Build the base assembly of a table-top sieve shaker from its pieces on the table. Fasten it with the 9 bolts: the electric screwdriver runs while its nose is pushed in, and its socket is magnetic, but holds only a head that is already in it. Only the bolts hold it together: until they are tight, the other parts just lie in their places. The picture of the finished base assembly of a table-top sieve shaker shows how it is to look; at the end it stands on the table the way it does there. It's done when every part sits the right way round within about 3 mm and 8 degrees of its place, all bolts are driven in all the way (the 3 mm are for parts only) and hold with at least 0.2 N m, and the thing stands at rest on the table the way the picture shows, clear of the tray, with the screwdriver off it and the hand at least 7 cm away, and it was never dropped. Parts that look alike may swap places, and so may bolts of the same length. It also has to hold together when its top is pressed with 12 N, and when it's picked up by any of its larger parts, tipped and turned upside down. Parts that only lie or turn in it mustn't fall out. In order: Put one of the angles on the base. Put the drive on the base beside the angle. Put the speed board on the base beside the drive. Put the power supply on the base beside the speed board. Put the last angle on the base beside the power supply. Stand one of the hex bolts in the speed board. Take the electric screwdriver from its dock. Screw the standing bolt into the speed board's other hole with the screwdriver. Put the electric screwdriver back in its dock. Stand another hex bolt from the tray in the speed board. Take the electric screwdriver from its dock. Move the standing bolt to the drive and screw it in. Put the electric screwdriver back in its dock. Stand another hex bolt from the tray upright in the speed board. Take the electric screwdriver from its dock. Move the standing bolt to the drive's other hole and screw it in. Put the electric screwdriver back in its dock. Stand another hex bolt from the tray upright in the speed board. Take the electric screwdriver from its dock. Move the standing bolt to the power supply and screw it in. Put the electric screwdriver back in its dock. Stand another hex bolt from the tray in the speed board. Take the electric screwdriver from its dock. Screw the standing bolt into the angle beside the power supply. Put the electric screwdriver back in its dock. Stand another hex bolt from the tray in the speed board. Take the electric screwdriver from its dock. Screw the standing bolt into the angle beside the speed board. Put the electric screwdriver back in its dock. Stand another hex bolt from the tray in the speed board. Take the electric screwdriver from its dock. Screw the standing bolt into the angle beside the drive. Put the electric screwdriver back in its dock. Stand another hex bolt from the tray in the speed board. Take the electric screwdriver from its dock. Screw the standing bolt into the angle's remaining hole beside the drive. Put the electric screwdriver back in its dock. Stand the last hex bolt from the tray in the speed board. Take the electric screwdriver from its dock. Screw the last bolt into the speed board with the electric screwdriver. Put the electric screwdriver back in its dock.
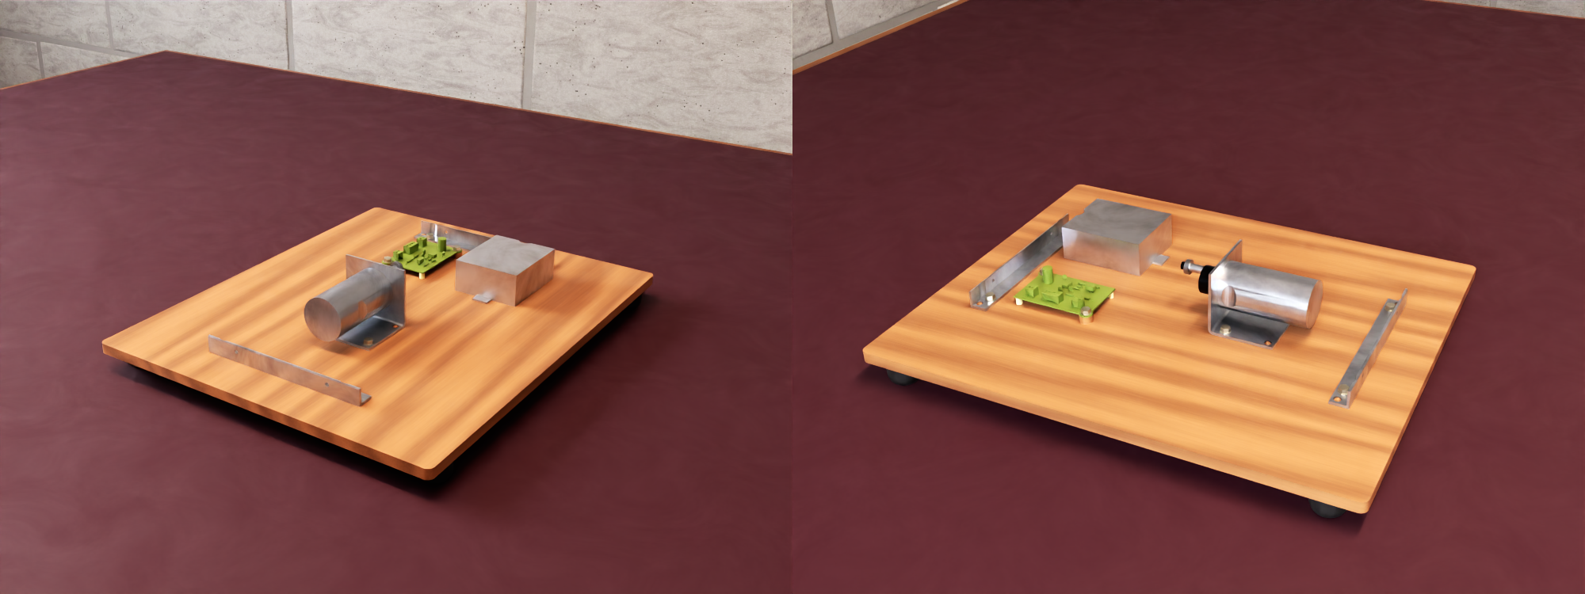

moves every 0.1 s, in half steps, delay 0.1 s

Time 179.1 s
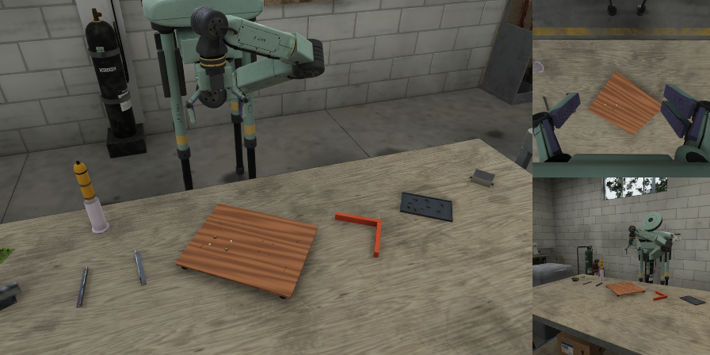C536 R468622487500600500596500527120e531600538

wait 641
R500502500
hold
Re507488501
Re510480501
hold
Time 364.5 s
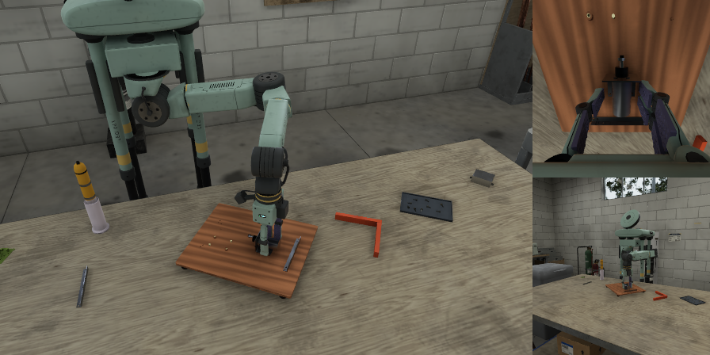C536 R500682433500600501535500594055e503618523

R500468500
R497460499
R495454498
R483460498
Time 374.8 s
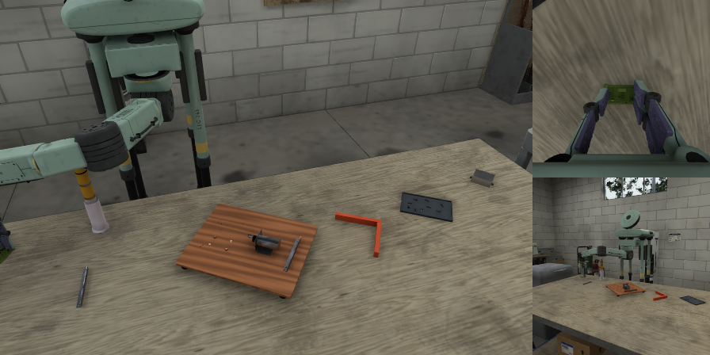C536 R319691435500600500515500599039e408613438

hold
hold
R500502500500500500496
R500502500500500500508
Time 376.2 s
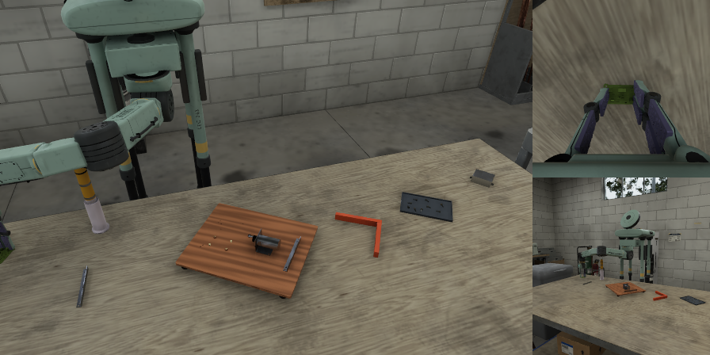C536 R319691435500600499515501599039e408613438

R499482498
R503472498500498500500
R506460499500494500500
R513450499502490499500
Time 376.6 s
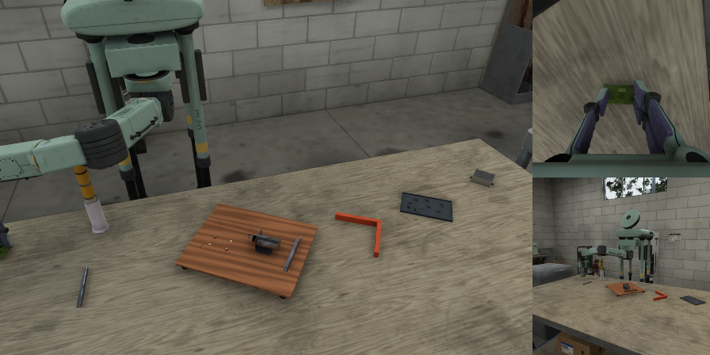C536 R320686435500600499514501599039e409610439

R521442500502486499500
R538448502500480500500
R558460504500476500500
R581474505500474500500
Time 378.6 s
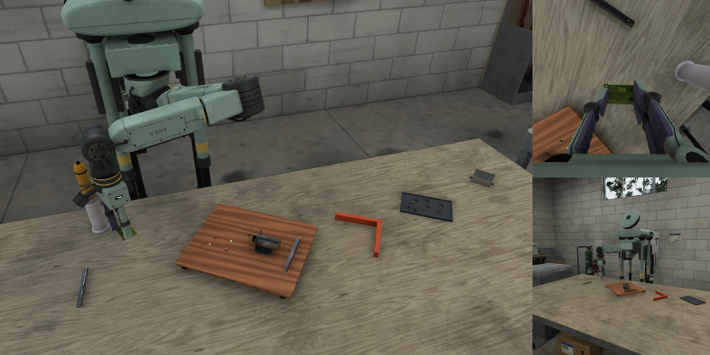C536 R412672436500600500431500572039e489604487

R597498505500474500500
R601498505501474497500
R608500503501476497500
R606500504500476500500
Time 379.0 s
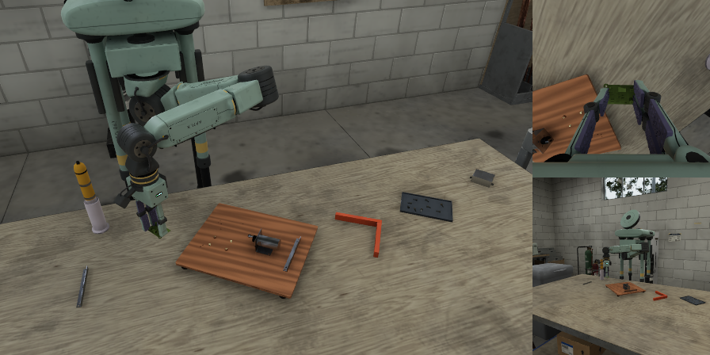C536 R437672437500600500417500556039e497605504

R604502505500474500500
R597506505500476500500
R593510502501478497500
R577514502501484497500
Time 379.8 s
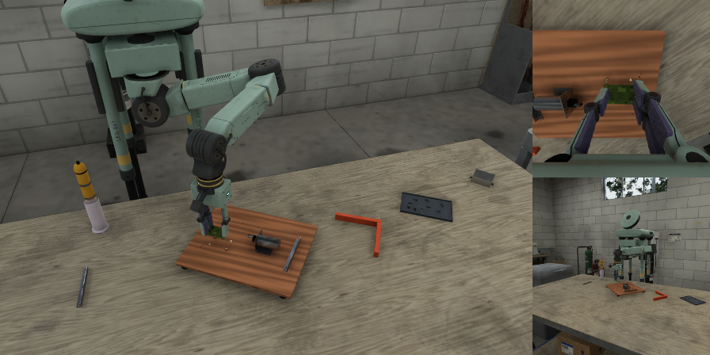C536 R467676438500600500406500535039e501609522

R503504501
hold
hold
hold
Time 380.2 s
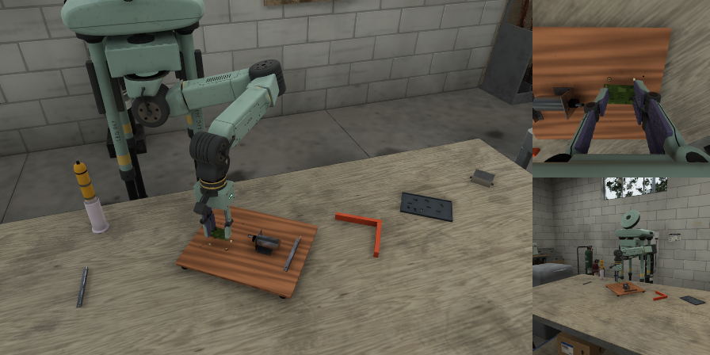C536 R468677438500600500406500535039e501609522

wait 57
R500506500
R498514501499498498500
R497522499
R499524498
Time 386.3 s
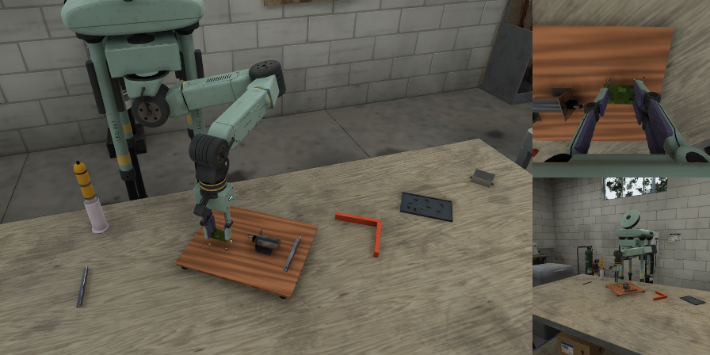C536 R468680438500600500406501534039e501610521

R501520497
R502516499
R502510499
hold
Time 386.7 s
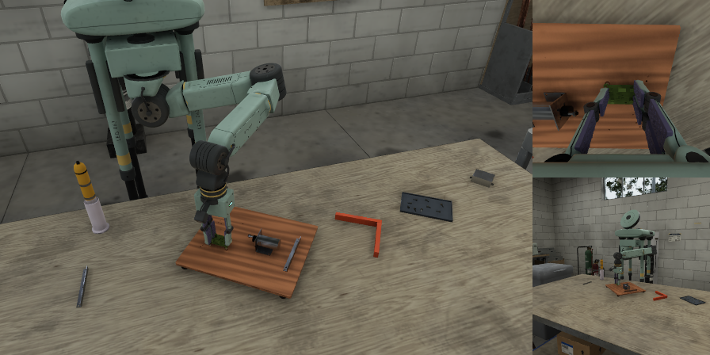C536 R468683437500600500406500534039e501612521

R500500500
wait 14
R499500498502500499500
hold
hold
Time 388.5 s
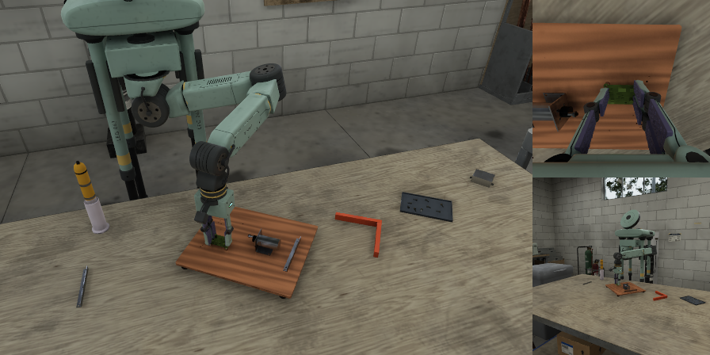C536 R468683437501600500406501534039e501611520

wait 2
R500502500
hold
R500500500
hold
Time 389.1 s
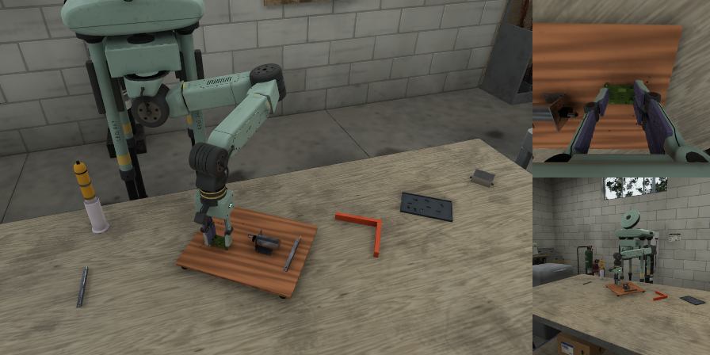C536 R468683437501600500406501534039e501612520

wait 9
R500502500
R500504500
R500506500
hold
R500504500
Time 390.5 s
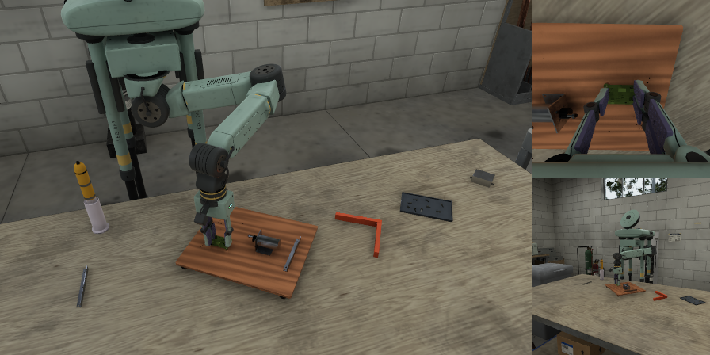C536 R468684437501600500406501534039e501612520

hold
hold
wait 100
R500502500500500500514
R500502500500500500505
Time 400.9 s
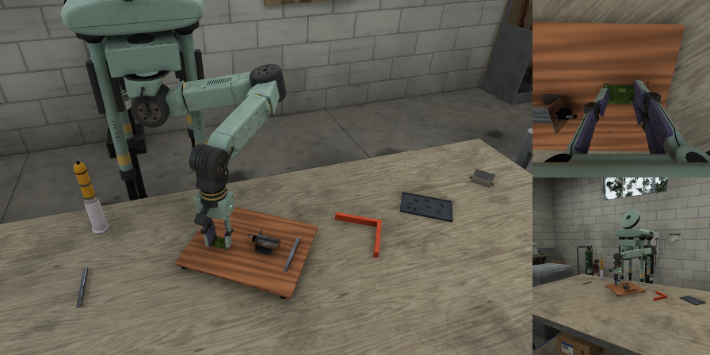C536 R468684437501600500406501534039e501612520

hold
hold
hold
R500498500
R500494500
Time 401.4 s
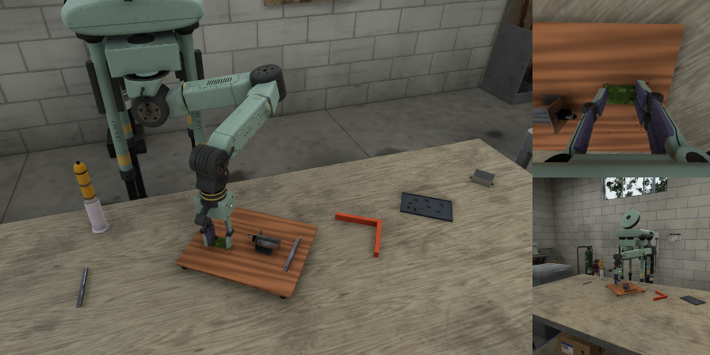C536 R468685437501600500406501534044e501612520

R500488500
R501480502
R507470505500496500500
R514462508500490500522
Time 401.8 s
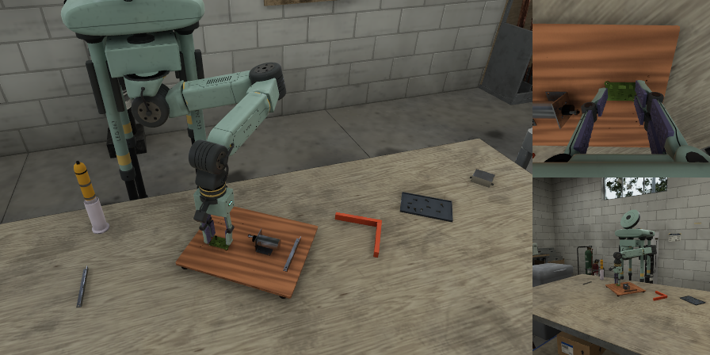C536 R468680438501600500406501533044e501610521

R529460515500482500500e500488528
R548464523500476500500
R566478536501470502500
R584490547500466500500
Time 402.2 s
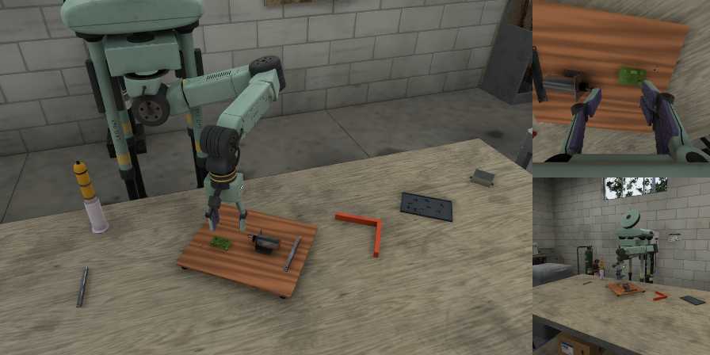C536 R478673443500600500401500516066e501607530

R594496552500466500500
R595496554500466500500
R592498553500466500500
R590500550502466499500
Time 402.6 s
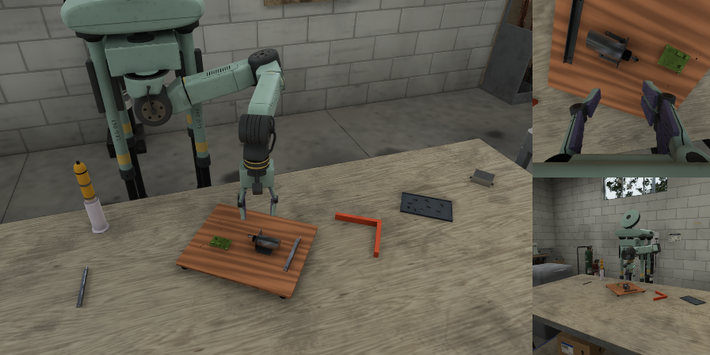C536 R499672454500600500400500491066e499608544

R591502547502466499500
R595504545500466500500
R594504548500466500500
R591500552499466498500
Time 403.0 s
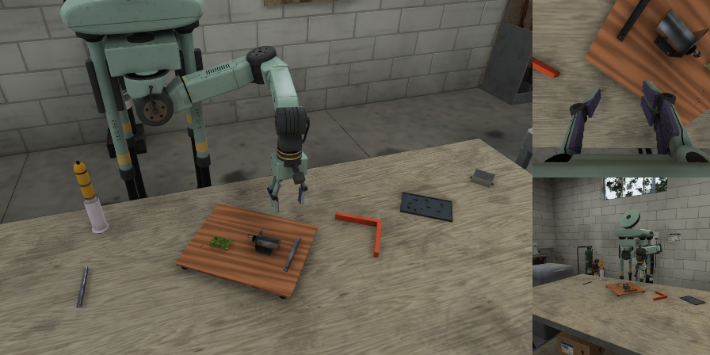C536 R519673464499600500406499465066e498608551

R591498554501464497500
R588498554502466499500
R591498554500466500500
R590498550499466498500
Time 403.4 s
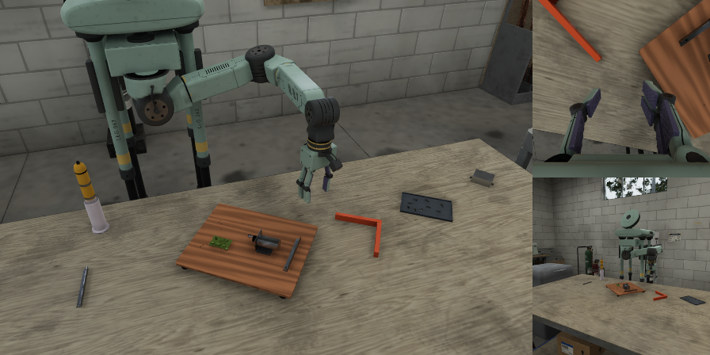C536 R539672475499600500419499442066e497609555

R589500548501466497500
R587504545501468497500
R577510539499474498500
R567516533500480500500
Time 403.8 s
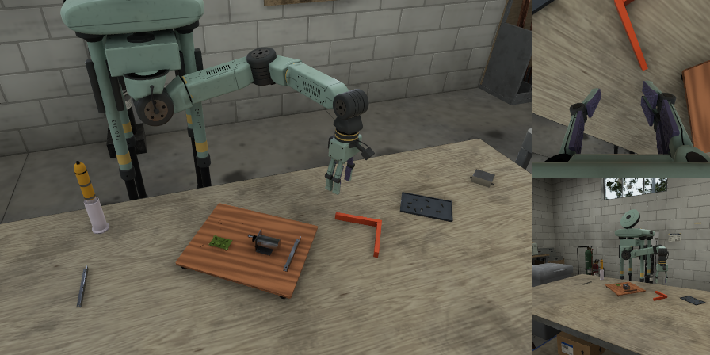C536 R560673486499600499436499423066e498611553

R548520523502486499500
R528522514501494497500
R513516506
hold
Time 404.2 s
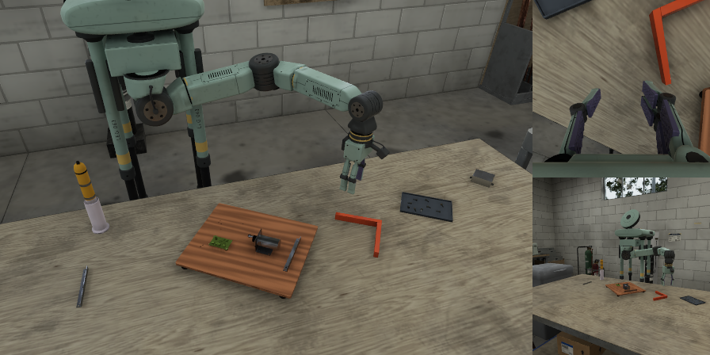C536 R565677489499600500440499420066e499614550

hold
R500500500
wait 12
B500501500
B500504500
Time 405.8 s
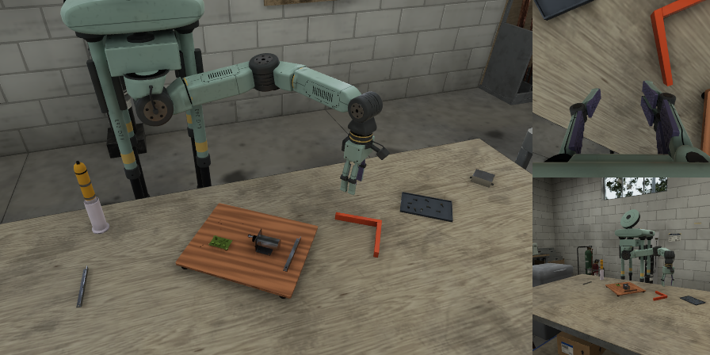C536 R565677489500600500439500420066e499614550

B500508500
B500512500
B500516500
B500519500
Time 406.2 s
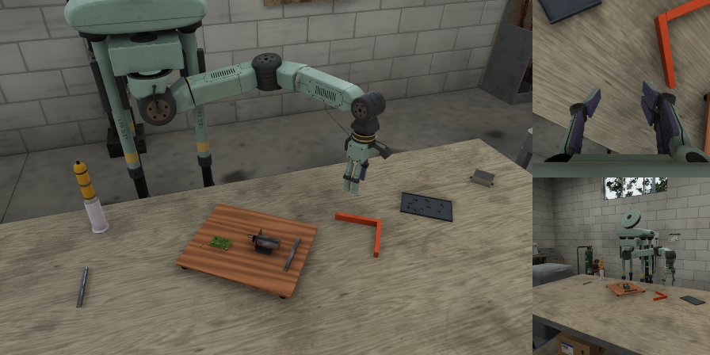C536 R570677490500600500439500420066e504614552

B500523500
B500526500
B500529500
B500532500
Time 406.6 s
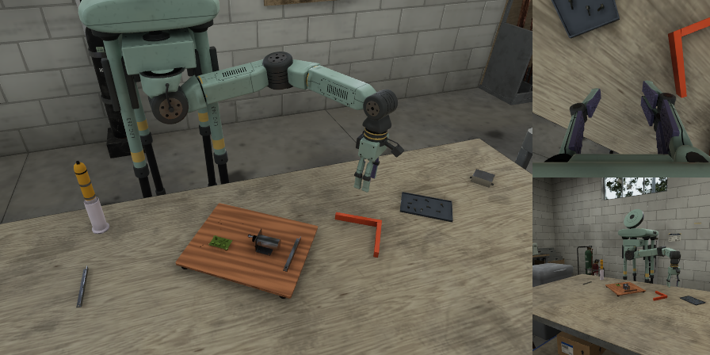C536 R581677493500600500439500420066e515614555

B500535501
B500537501
B500539500
B500540500
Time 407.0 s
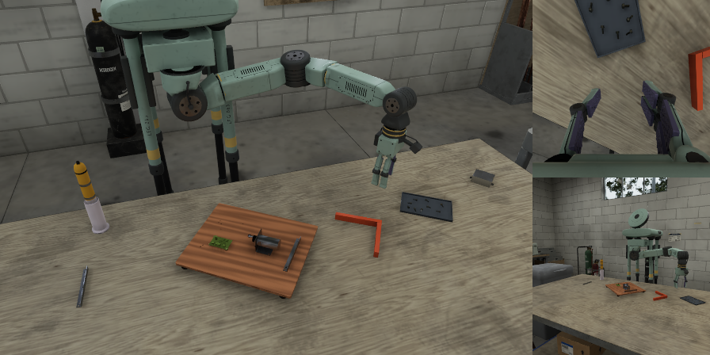C536 R594677497500600500440500420066e530614559

B500542500
B500543500
B500544500
B500544500
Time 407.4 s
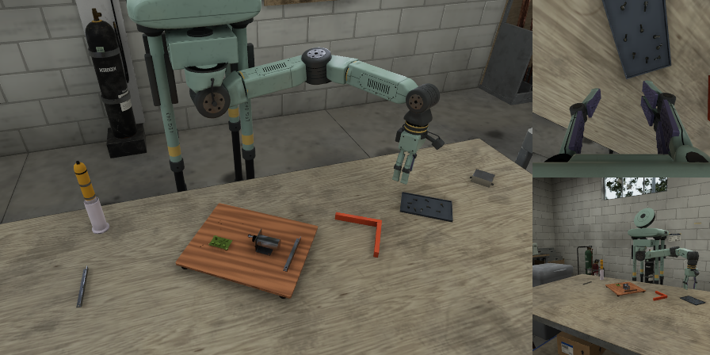C536 R612677502500600500439500420066e548614564

B500545500
B500545501
B500543501
B500542500
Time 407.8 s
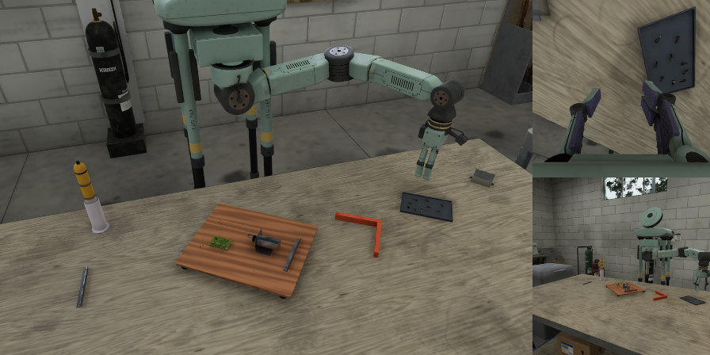C536 R633677509500600500440500420066e567614570

B500540500
B500538500
B500537500
B500535500
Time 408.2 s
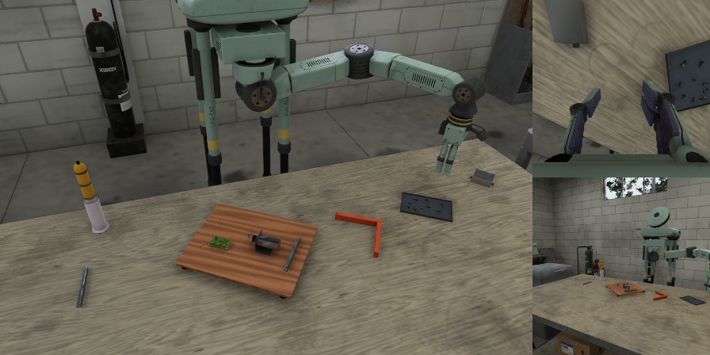C536 R647677513500600500440500420066e583614575

B500532500
B500529500
B500525500
B500522501
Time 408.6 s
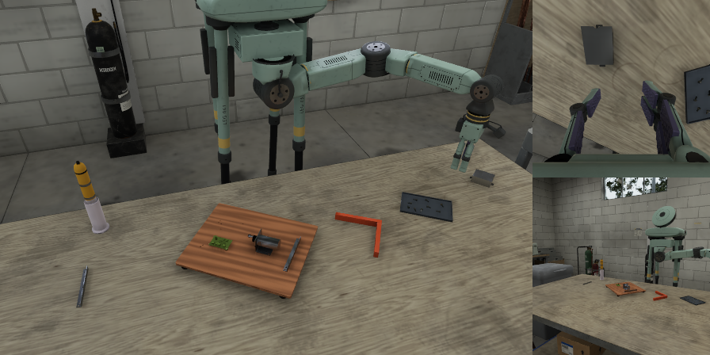C536 R661677517500600500440500420066e595614578

B500519500
B500515500
B500512500
B500508500
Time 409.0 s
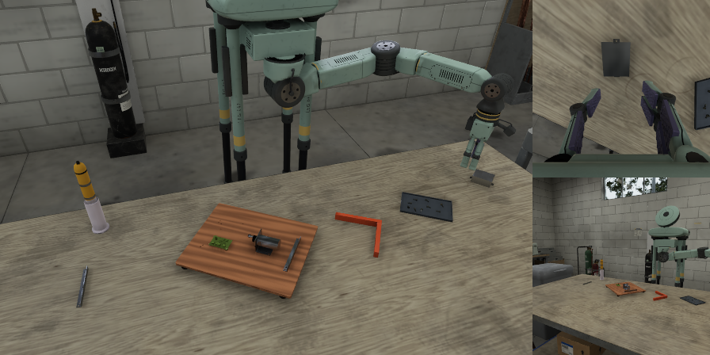C536 R668677519500600500440500420066e602614580

hold
hold
hold
hold
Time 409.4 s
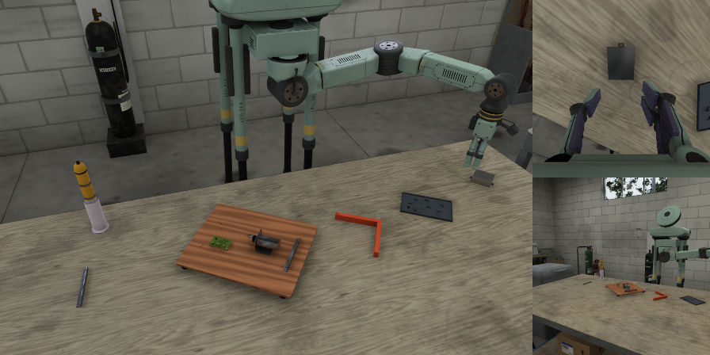C536 R669677519500600500440500420066e603614580

hold
hold
hold
hold
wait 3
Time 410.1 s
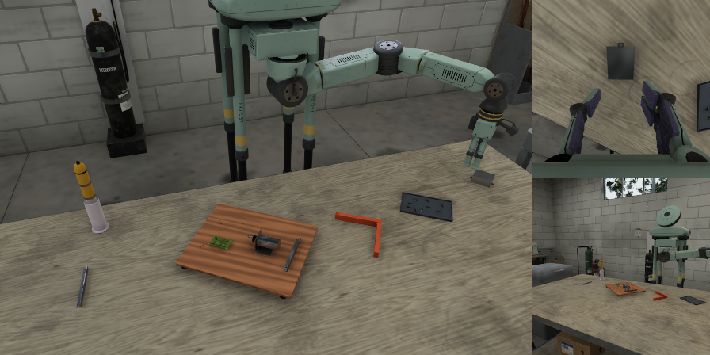C536 R669677519500600500440500420066e603614581

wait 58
R505504497
R510508494
R516514488
R522518485
R527524482
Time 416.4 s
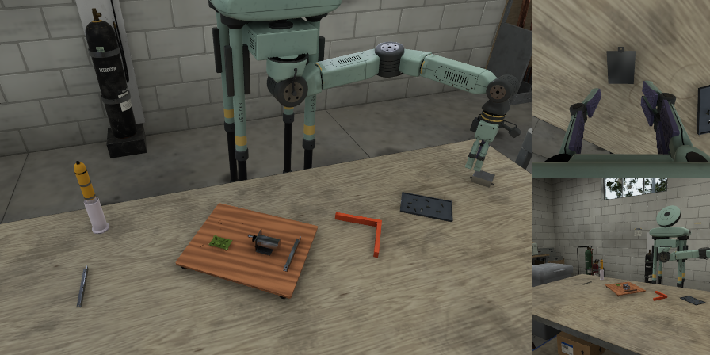C536 R673680517499600500440500420066e604616576

R527530482
R523532484
R516528491
R507524496
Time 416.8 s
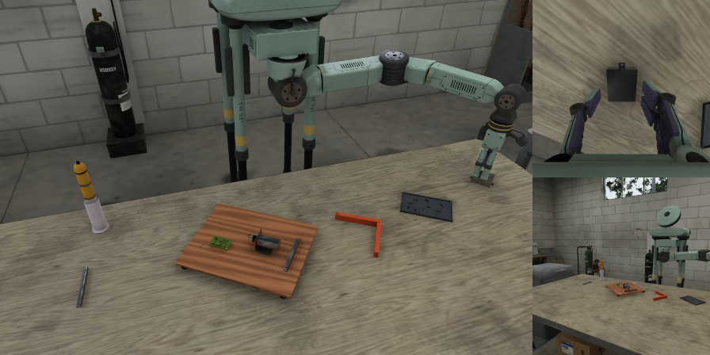C536 R677686514499600500440499420066e606621569

R501518497
R499512498
R500508500
hold
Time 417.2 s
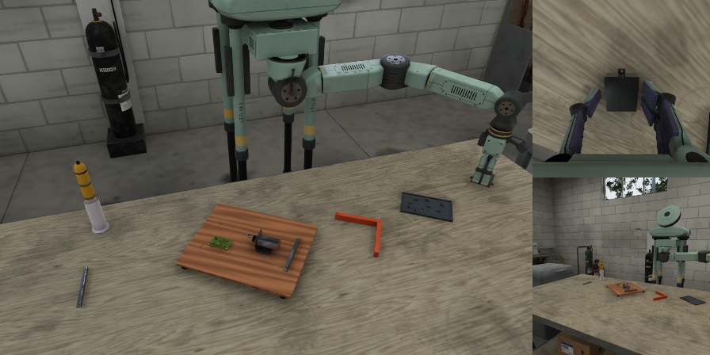C536 R678689513500600500440500420066e606622568

hold
R500498500500500500460
R500498500500500500460
R500500500500500500460
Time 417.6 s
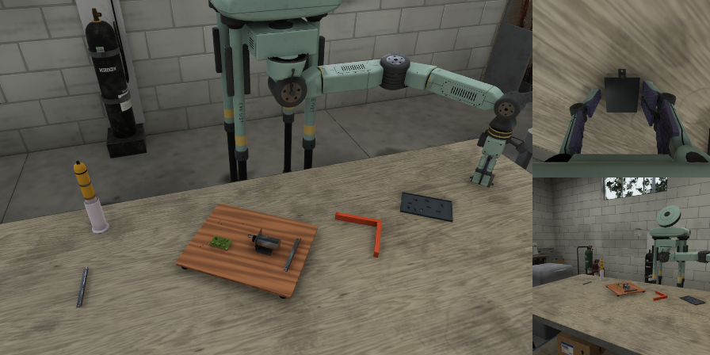C536 R678689514500600500440500420061e606622569

R500500500500500500460
R500500500500500500460
R500500500500500500490
R500500500500500500490
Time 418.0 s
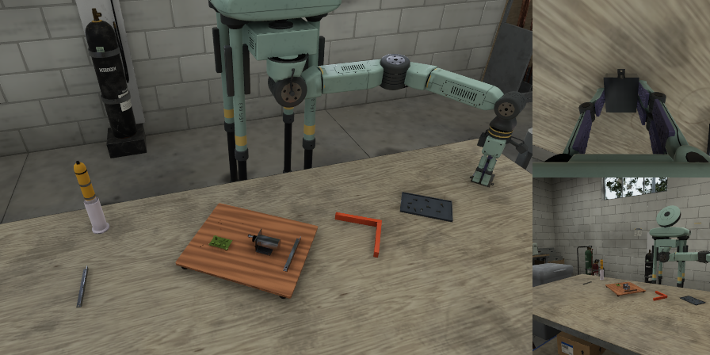C536 R678689513500600500440500420048e606622568

R500500500500500500490
hold
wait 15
R500498500
R500492500
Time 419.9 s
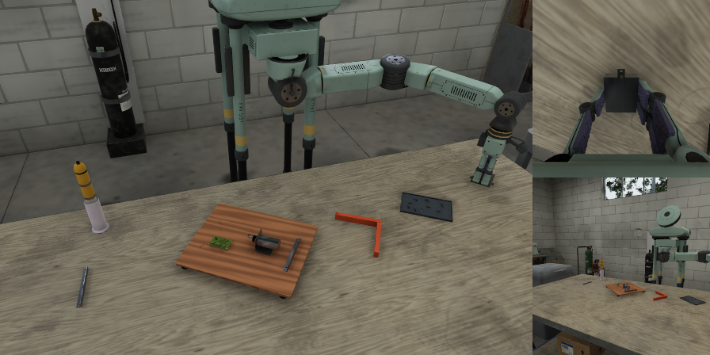C536 R678689513500600500440500420048e606622568

R500486500
R497480499500502500500
R495466498500506500500
R490452499500510500500
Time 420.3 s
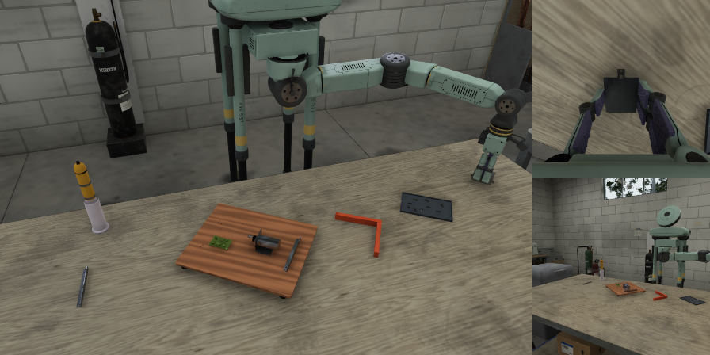C536 R677685513500600500438500422048e606620569

R483442498500518500500
R469440494500526500500
R455448489500530500500
R439462482501536502500
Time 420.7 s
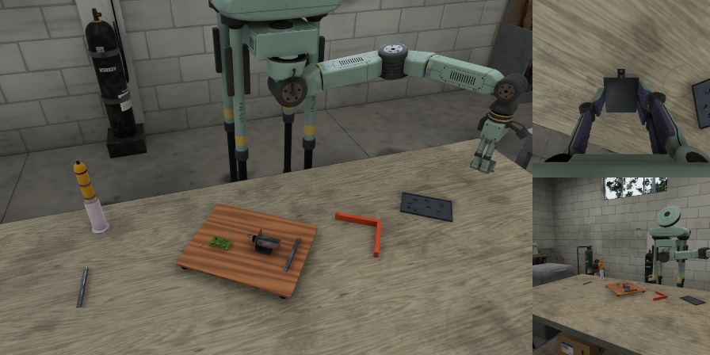C536 R671673512500600500425500434048e604613574

R419478475501540502500
R405492471499538503500
R396496467499538503500
R396496467499540503500
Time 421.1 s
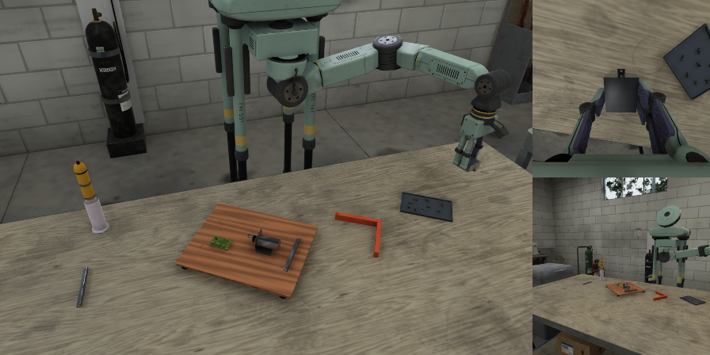C536 R651670506500600500409500459048e601609582

R403498470501538502500
R404500472499538503500
R401500471499540503500
R402498468498540501500
